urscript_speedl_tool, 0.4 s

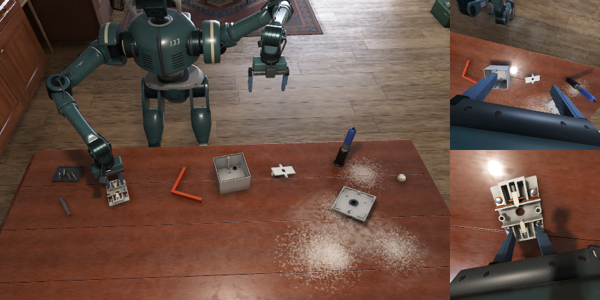R -461 1092 749, 0 100 0, -93 0 -37, 43. L 148 765 939, 0 100 0, 100 0 3, 110. Base. Camera 1121, -1 77 64, 100 1 0

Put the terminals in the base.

speedl(in_tool([0.000, 0.001, -0.004, 0.00, 0.00, 0.00]), a=5) # right
rq_move(189) # right
speedl(in_tool([0.000, 0.000, 0.000, 0.00, 0.00, 0.00]), a=5) # left
rq_move(0) # left
set_base([0.000, 0.000, 0.000])
